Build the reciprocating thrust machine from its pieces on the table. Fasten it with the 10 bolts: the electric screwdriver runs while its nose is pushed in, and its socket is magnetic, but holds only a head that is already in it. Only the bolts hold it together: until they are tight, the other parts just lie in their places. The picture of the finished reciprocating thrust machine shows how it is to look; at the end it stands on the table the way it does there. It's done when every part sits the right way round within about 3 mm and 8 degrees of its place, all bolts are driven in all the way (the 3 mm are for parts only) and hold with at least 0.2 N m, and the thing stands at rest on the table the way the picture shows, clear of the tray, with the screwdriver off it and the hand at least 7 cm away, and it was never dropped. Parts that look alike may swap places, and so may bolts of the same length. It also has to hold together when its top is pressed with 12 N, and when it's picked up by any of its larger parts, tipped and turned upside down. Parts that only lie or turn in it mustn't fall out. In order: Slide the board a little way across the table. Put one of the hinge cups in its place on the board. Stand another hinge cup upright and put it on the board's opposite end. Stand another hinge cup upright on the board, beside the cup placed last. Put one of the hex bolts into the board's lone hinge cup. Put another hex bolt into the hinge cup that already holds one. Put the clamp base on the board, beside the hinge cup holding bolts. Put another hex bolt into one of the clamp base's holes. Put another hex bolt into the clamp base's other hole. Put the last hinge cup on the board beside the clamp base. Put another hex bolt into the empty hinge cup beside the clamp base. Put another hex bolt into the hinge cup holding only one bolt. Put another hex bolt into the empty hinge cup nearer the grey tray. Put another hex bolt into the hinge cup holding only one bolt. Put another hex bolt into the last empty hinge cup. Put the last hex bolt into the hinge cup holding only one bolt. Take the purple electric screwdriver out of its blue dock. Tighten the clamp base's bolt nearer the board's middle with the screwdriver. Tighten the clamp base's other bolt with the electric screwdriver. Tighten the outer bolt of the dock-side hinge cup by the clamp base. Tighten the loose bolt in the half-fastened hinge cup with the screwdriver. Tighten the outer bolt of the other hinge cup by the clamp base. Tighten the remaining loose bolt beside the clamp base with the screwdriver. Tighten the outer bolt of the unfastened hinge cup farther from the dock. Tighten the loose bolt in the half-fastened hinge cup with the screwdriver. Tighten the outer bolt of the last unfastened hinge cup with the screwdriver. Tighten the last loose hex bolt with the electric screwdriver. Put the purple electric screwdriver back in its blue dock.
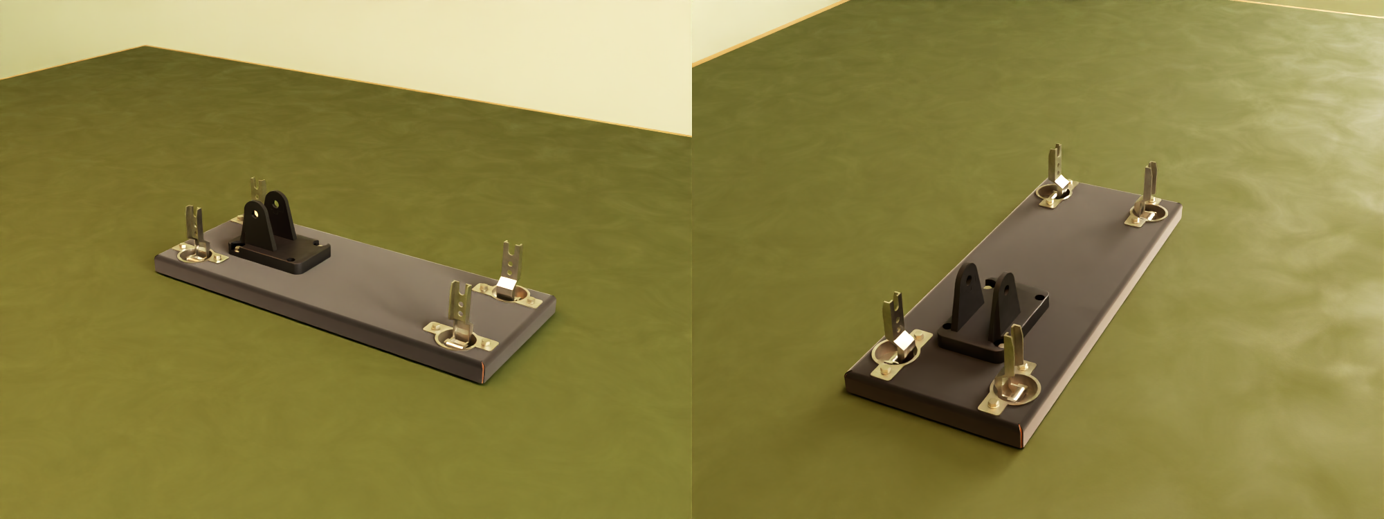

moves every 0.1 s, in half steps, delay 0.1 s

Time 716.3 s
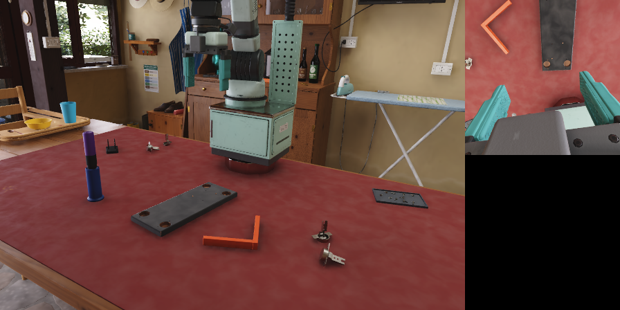C520 R484535470500600500415500552094e505442541

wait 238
R501506503500500500484
R506522513
R510540525503502499500
R514560537503504497500
R516576547503506497500
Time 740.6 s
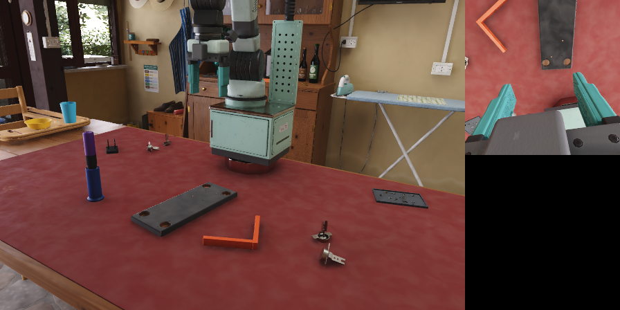C520 R485543475501600502415500553078e505442541

R519584552503506497500
R521586553503504497500
R521588553503504497500
R520590555505506498500
R521588553505506498500
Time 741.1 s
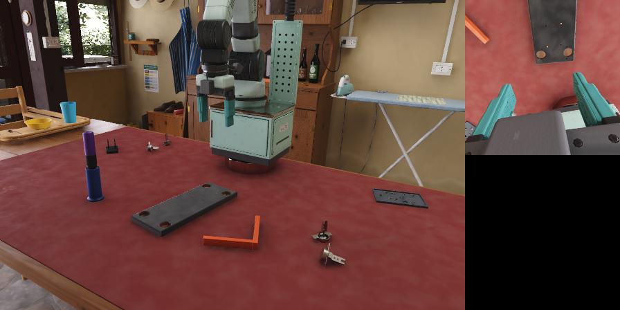C520 R490564488504600504418501557078e504444538

R521590553504504495500
R519588552503504497500
R519590552503506497500
R521588553503506497500
R521588553505504498500
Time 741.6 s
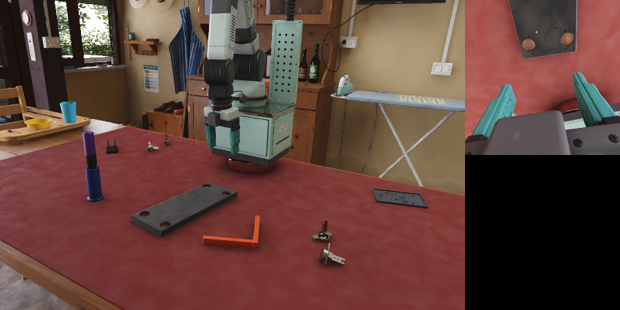C520 R495588502507599508421501561078e499451524

R520584548505504498500
R515578540503504497500
R508568524
R504556512
R503542503
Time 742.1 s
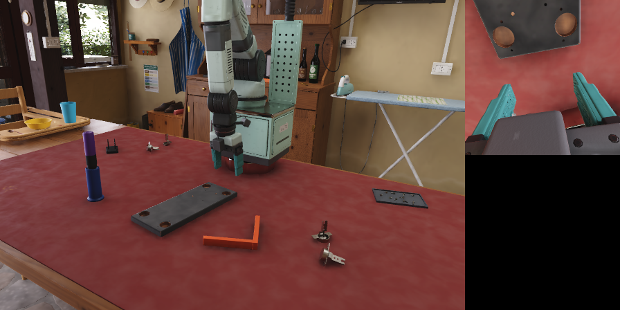C520 R499609512509599511423500564078e490468506

R500528500
R498518499
R498512499
R500508500
R500504500
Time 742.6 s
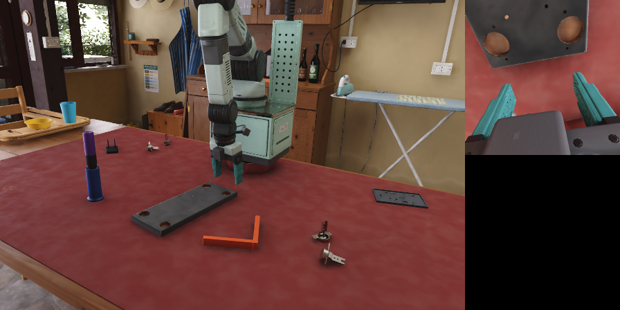C520 R499616512509599511423500563078e487476500

hold
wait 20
R500502500
R500512500
R499524497
R498528495
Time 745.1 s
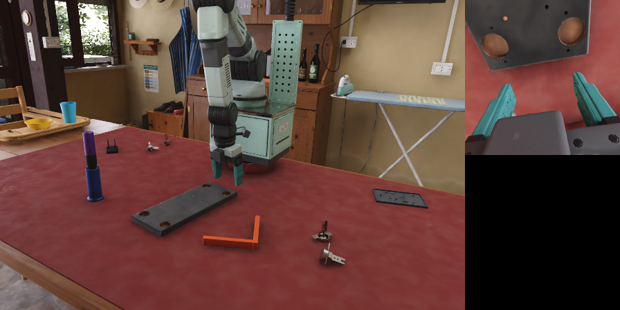C520 R499617512509599511423500563078e486478500

R498526495
R496518494
R494508493500502500500
R495502496
R497502497
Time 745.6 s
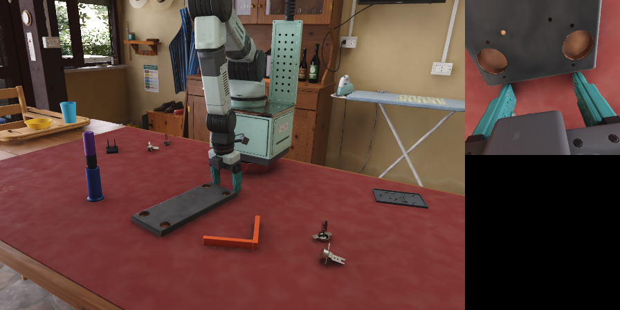C520 R498622511509599511423500564078e485483496

hold
hold
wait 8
R497498497
R495498492
R493500491
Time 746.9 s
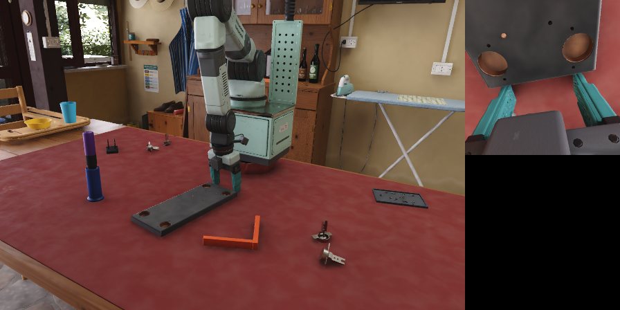C520 R498622510509599511423500564078e484483497

R493500491
R492500488
R490500488
R490500488
R492500488
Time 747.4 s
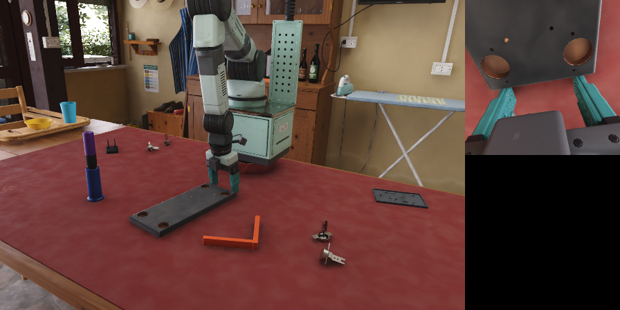C520 R496622508509599511423500564078e484483497

R490502488
R490502488
R490502488
R491502490
R488502487
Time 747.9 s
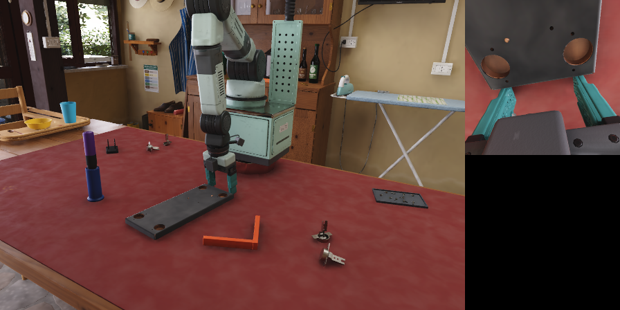C520 R494622506510599512423500564078e483482498

R489502489
R490502488
R490500488
R490500488
R493500491
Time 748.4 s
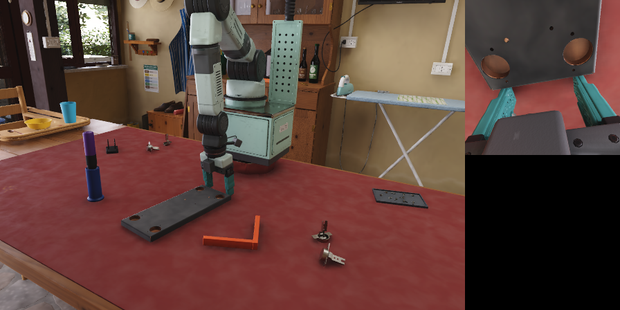C520 R492622503509599511423500564078e483482498

R493500491
R491500490
R489500489
R491500490
hold
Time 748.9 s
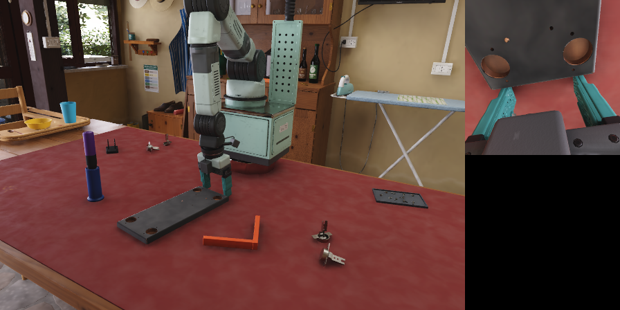C520 R490622501510599511423500564078e482482498

hold
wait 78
R500498500
R505486504
R509468510500498500500
R508446507
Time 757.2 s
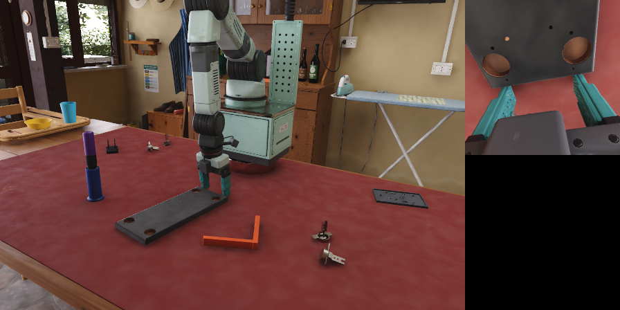C520 R490620501509599511423500564078e484479500

R507436498
R514434486500494500500
R530446473499488502500
R549468455497478501500
R566488440497472501460
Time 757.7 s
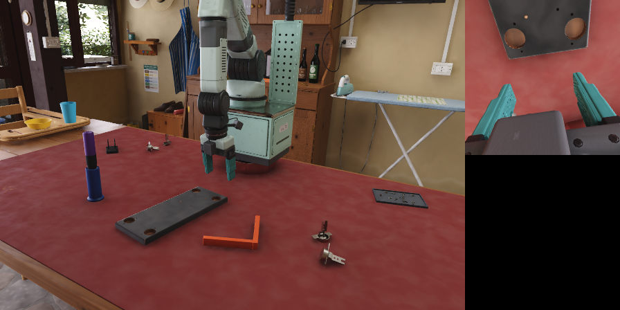C520 R494605498508599511420500560078e491467507

R572496435497470501460
R576496430497468503460
R573498432495468502460
R573498432496468500500
R571498433496468500500
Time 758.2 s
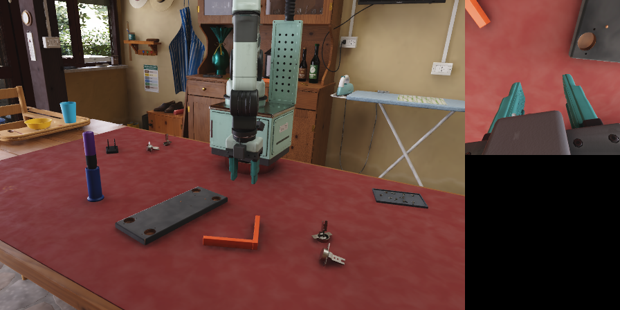C520 R514603479503600509406500533038e513469501

R571496431496468500500
R574496430494468500500
R572496433494470500500
R575496432496468500500
R576496429496468499500
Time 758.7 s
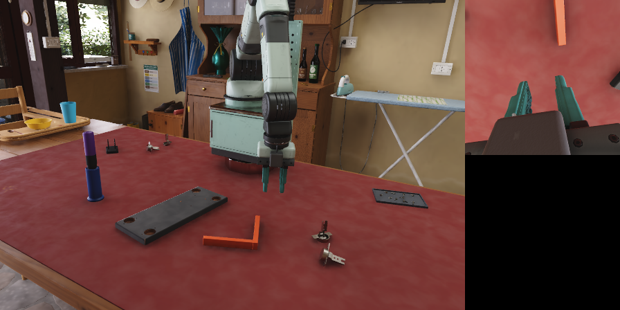C520 R534602461501600506400500504034e525474498

R575496428496468499500
R571496431494470500500
R566498440494472500500
R556500449496476500500
R542500463498482499500
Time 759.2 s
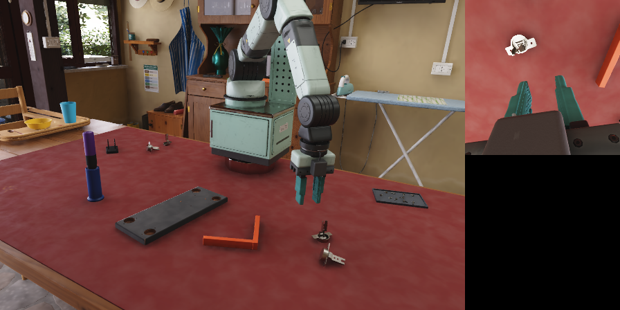C520 R551602445500600502402500479034e532481494

R527498474498488499500
R515498484498494499500
R510500491498496499500
R507500494
R504500495
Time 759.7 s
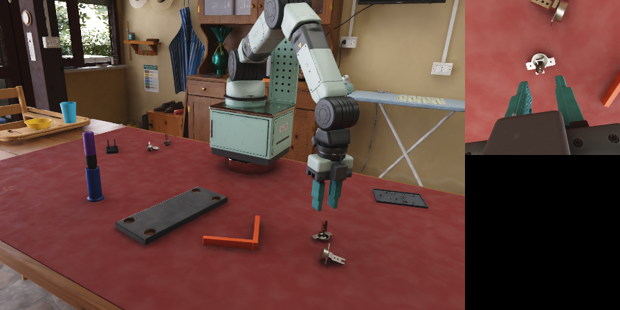C520 R558601438500600501405500468034e535486492

hold
hold
R500500500
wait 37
R500502500500498500500
R502518501
R502536501500498500500
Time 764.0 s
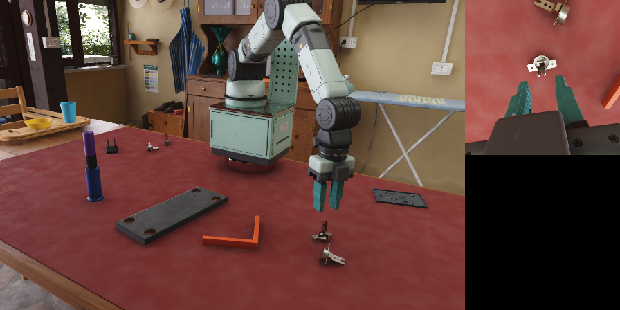C520 R558602438500600500405500467034e535486492

R502546501
R503550499499498502500
R503542499
R500528500
R500518500
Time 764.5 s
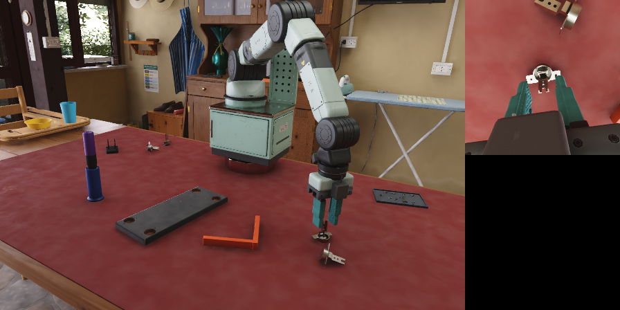C520 R559613438499600500406499466034e537494489

R500512500
R500506500
R500504500
hold
hold
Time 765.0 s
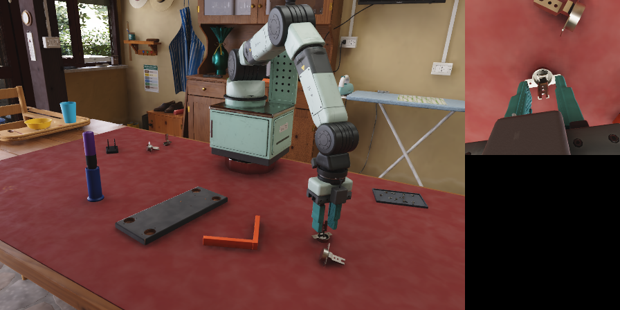C520 R559616438499600500406499466034e537496488

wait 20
R500500500500500500466
hold
hold
hold
hold
hold
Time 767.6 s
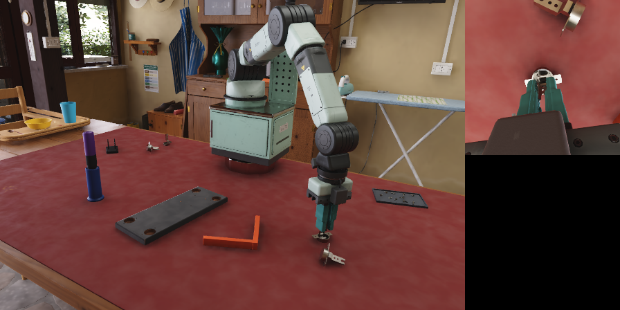C520 R559616438499600500406499466012e537496488

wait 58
R500496500
R499480502
R494462504500498500500
R475446514502494501500
R454444530501490503500
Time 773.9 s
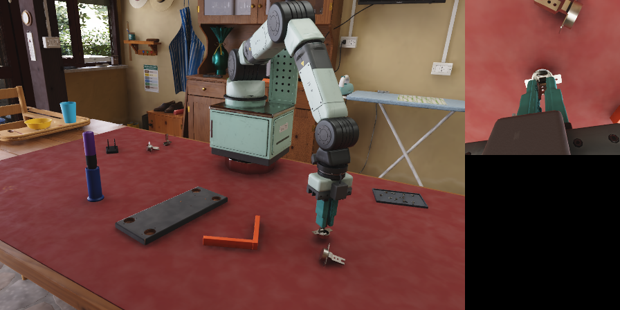C520 R558612438499600500406499466012e537493489

R433458545502486505500
R419476555503482508500
R412486556503480508500
R414488557504480506500
R413488559506480507500
